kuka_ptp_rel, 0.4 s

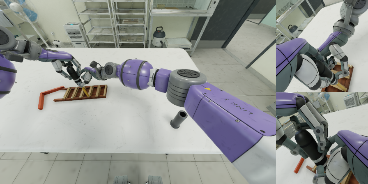R joints 104 -4 -91 59 114 -19 29, 527 311 901, -42 77 -48, 88 47 -1, 14, tips 19 27 106, 21 66 108, 6 45 63, -10 43 56. L joints 68 53 -9 100 78 -88 -17, 532 306 951, 1 -6 -100, -78 63 -4, 22, tips 16 -24 125, 24 -62 125, 7 -61 125, -10 -43 56. Torso joints 361. Base. Head 0 50. Camera 183 0 1236, 64 0 -77, 0 -100 0

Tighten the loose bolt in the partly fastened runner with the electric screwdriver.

R: GRIP(0.0)
L: GRIP(6.8)
